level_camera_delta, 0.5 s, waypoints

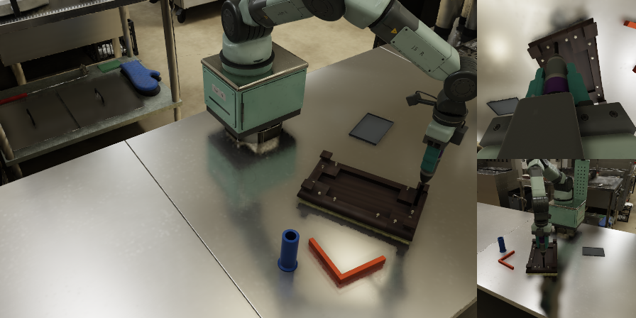R 459 691 798, 0 100 0, -64 0 -77, 33. Camera 882, 0 65 76, 100 0 0

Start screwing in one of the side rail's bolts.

R499503500500500500467
